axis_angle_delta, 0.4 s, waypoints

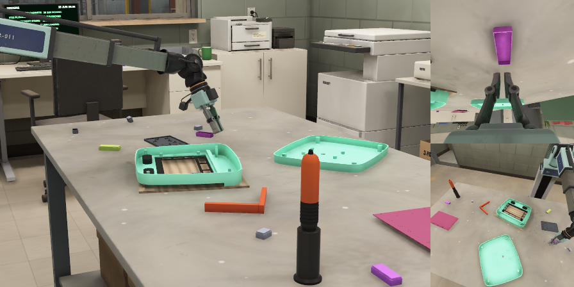R 884 19 35, 27 -38 -89, 81 58 0, 8. Base. Camera 70 -1856 473, 38 89 -23, 92 -40 -1

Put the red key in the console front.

position: -0.3 0.3 0.2; rotation: 0.83 0.49 0.27 2.1; gripper: 0.9
